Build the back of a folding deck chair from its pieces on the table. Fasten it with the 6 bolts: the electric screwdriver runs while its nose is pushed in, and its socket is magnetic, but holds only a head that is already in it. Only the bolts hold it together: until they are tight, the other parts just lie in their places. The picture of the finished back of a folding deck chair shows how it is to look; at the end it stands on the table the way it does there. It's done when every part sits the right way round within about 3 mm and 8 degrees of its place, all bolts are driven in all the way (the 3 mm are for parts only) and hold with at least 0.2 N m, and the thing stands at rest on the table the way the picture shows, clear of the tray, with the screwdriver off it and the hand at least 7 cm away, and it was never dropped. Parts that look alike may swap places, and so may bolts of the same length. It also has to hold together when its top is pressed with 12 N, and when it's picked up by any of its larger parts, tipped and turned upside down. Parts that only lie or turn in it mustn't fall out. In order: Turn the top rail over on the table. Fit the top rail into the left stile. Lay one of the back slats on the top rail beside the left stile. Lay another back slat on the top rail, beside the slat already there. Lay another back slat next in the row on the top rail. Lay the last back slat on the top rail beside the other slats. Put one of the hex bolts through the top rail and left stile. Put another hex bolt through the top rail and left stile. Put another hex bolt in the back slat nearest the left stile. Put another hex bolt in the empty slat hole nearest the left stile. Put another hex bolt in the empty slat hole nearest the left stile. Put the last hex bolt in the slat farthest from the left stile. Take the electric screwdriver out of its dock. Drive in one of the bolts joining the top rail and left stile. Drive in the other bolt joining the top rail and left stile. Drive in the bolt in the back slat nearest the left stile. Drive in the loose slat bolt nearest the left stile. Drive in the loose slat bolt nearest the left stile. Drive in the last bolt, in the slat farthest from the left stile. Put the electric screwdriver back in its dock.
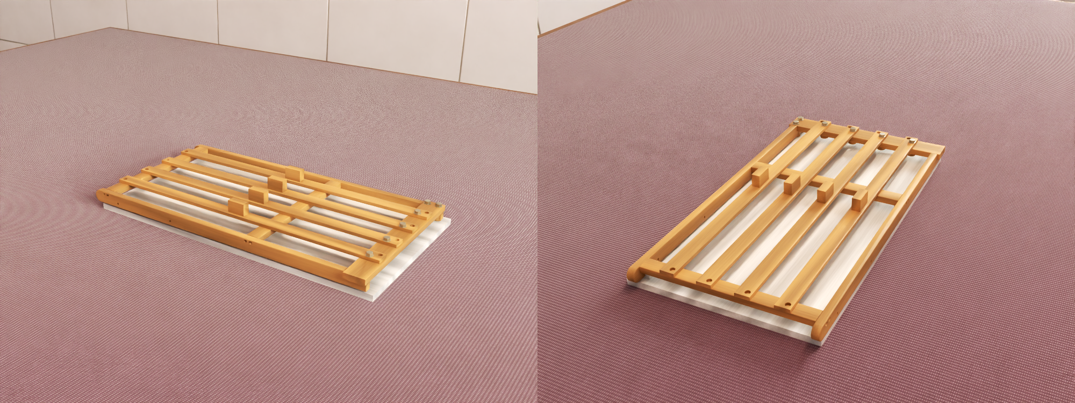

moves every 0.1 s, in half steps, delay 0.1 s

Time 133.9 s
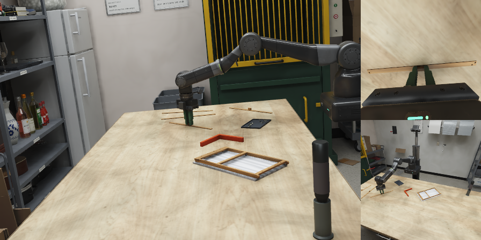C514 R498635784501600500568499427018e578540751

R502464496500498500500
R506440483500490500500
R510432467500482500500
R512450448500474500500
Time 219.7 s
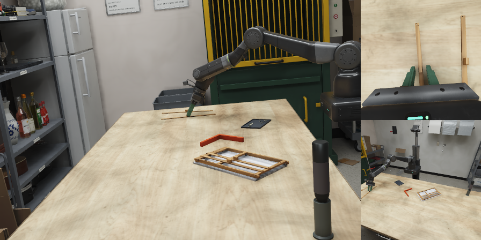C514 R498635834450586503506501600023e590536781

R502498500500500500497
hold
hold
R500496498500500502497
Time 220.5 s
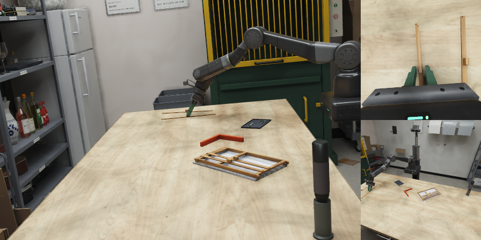C514 R498635834449586503506500600023e590536781

R502498498500500500500
R502498498500500500497
hold
R502496498500500500497
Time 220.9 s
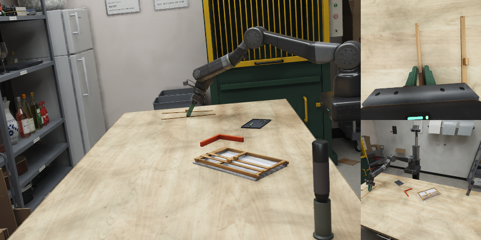C514 R498635834449586503506500600019e590536781

hold
R502498498500500500497
hold
R502498498500500500497
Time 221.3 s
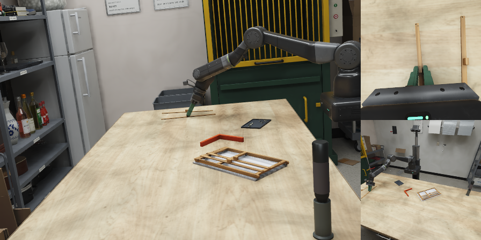C514 R498635834450586503506500600013e590536781

hold
R502498500500500500497
hold
hold
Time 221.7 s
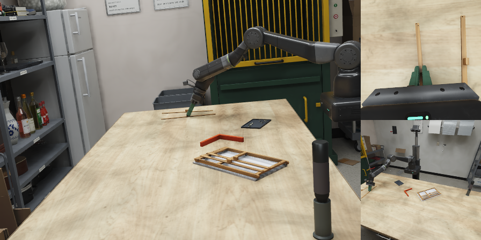C514 R498635834450586503506500600007e590536781

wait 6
R512498497
R526498497
R542498495
R550496494
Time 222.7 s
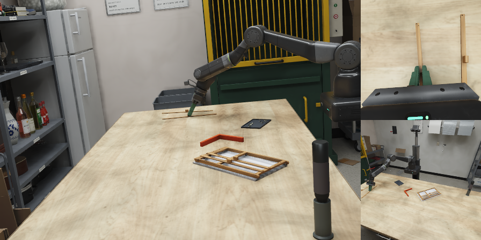C514 R501635834450586503506500600007e591533782

R553498492
R553498492
R545498493
R534498494
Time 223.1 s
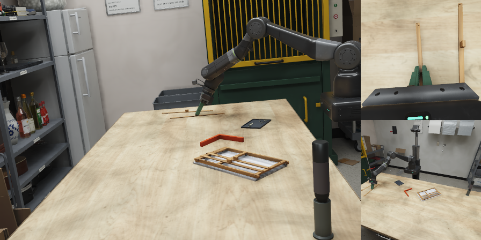C514 R512635833449586503506500600007e595524783

R522498496
R514500496
hold
hold
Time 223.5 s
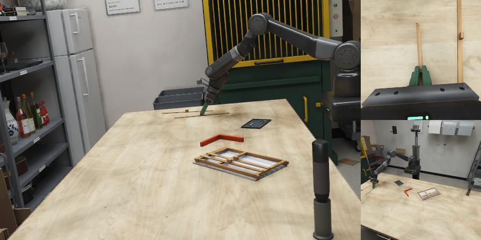C514 R517635832449586503506500600007e597521783

hold
hold
hold
R502498498500500500525
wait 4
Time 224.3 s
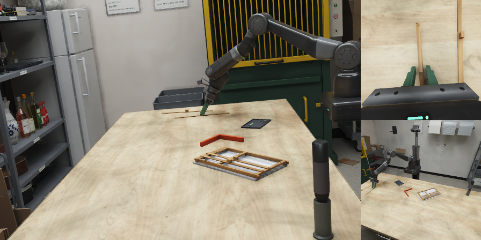C514 R517635832449586503506500600032e597521783

hold
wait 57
R502494498
R502482498504496498500
R502470498508490495500
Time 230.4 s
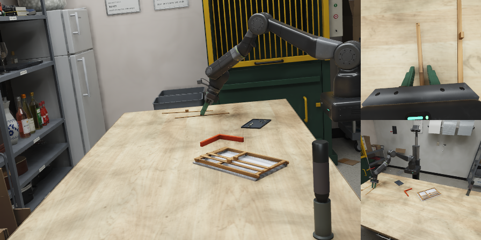C514 R517634832450586503506500600032e597520783

R502470498513482492500
R502478500517474488497
R500484500519470486509
R500488498519468488500
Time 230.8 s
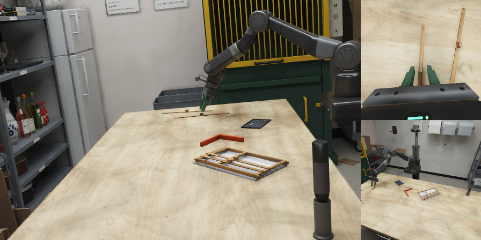C514 R517629833455589504489490599032e597517781

R502490498517468488500
R502488498517470486500
R502490498517470486500
R502490498517468486500
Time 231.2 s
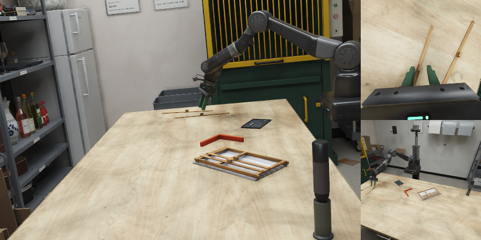C514 R517627832463593506465480591031e596518779

R502490500514468484500
R500488498512468485500
R500490498512468485500
R502490498512468485503
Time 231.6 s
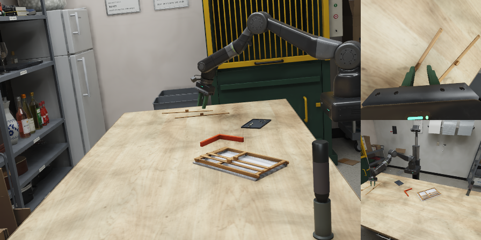C514 R517625833474596509438476575031e594520777

R504490498512468485500
R504490498510468485500
R502490498510468485500
R500492498510468485503
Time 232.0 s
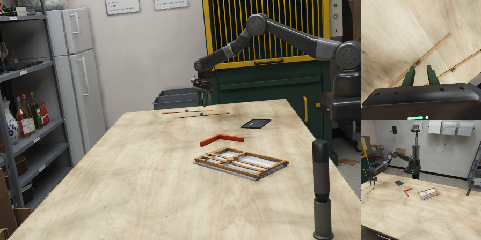C514 R517623832482598511421479557034e592521776

R500490498508466485497
R502490498506466483500
R502490500506468483500
R502492500506468483509
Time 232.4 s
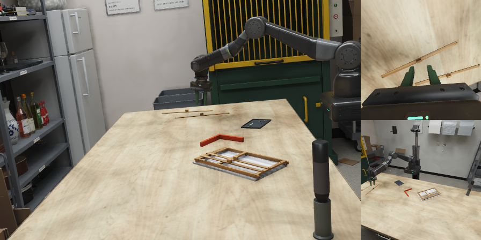C514 R517622832491599513407487534031e590524774

R502494498506468483500
R502498498504470485500
R502506498503478490500
R502512498501488494497
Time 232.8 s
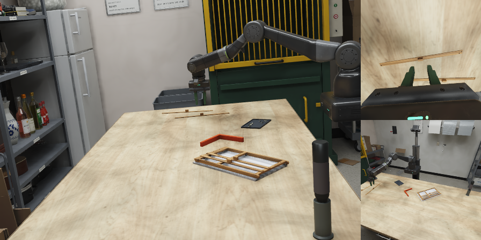C514 R517622833499599516400498509033e588529773

R502510498502494496500
R502502498502496498500
R502500498500498500496
hold
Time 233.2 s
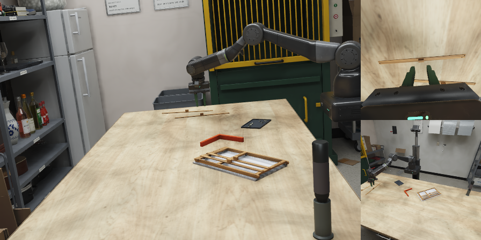C514 R517623832501599516400500506029e587531773

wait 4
R502498498500500500504
hold
hold
hold
R502496498500500500497
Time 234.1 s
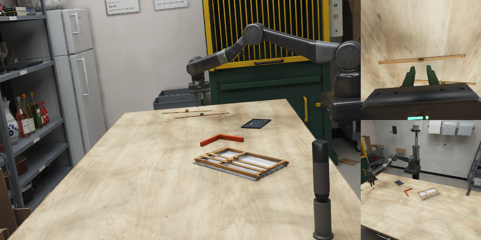C514 R517624832501599516400500506033e587531773

hold
R502498498
hold
hold
hold
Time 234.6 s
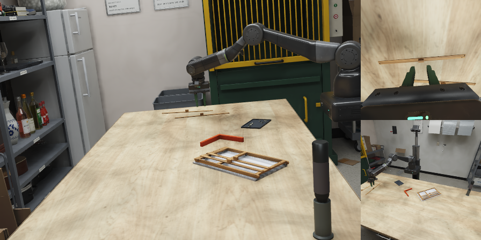C514 R517624832501599516400500506030e587531773

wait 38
R502500498502500502497
R502508500
R502520500
R502538502
R500548502
